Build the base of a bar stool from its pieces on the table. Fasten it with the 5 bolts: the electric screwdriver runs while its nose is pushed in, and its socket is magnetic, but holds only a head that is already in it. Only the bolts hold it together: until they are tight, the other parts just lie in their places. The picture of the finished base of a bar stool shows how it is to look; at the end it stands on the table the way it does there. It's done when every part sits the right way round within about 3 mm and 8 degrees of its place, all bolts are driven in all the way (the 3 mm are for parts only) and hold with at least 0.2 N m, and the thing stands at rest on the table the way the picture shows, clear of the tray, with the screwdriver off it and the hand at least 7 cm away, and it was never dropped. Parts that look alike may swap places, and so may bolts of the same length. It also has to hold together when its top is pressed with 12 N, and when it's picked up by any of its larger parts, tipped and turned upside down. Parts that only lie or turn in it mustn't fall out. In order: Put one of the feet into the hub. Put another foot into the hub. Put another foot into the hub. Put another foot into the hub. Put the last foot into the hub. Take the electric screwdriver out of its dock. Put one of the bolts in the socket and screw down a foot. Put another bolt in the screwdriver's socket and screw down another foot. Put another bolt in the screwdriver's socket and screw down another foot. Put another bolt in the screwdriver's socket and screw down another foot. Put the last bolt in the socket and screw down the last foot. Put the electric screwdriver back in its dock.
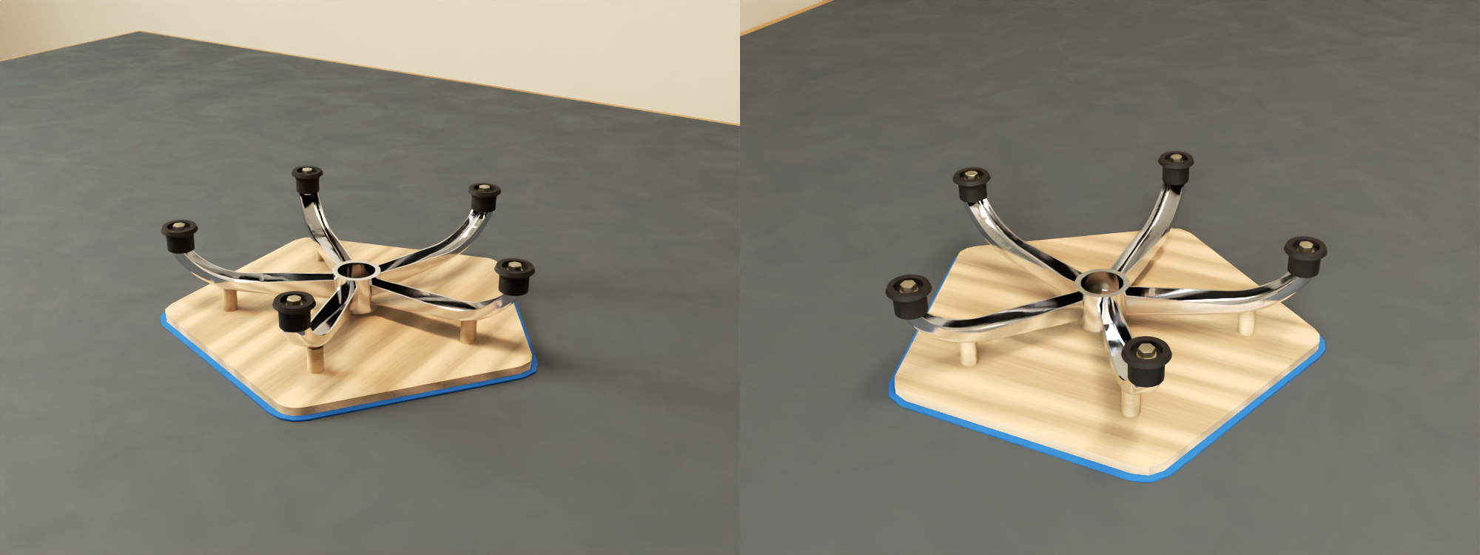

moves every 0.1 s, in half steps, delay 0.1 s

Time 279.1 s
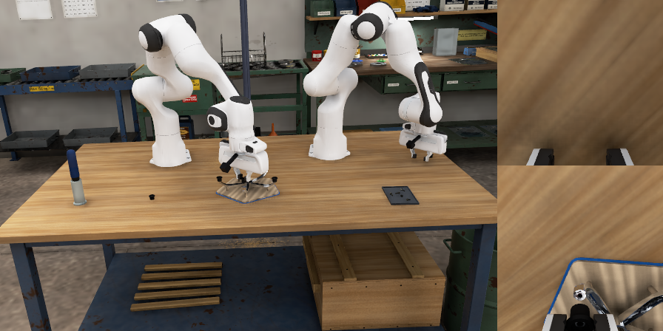C521 R486662639500600500422500563021e421538704 L673681723492599493435500576042e615536716

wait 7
R500508500504498498500
R500516497507500495500
R498522496507500495500
R500520497
R500516500
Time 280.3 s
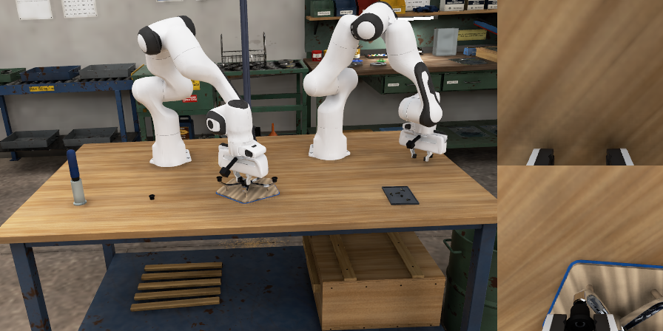C521 R486665639502600504422499562021e421540701 L673681723492599493435500576042e615536716

R500512500
R500510500
R502512501
hold
hold
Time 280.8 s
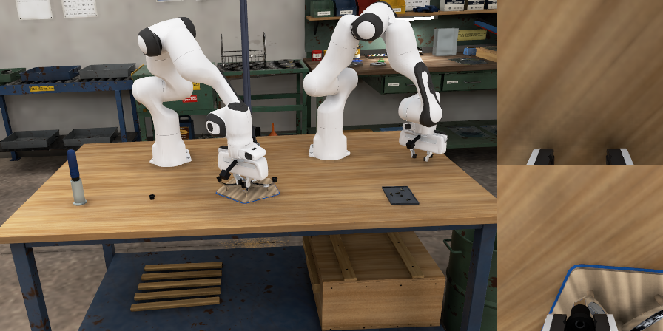C521 R486667639502600504421499562021e421541700 L673681723492599493435500576042e615536716

hold
hold
R503510503
hold
hold
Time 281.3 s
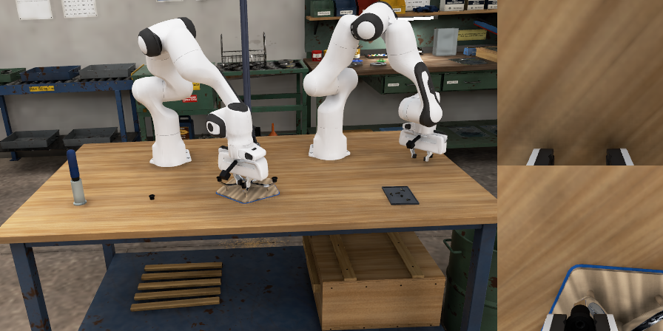C521 R486667639502600504421499562021e421541700 L673681723492599493435500576042e615536716

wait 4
R502502501
R503502503
hold
R505500504
hold
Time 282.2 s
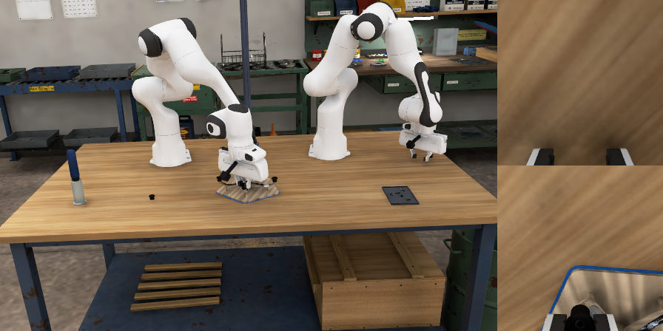C521 R486668639502600504422499562021e421542700 L673681723492599493435500576042e615536716

R503500503
hold
hold
hold
hold
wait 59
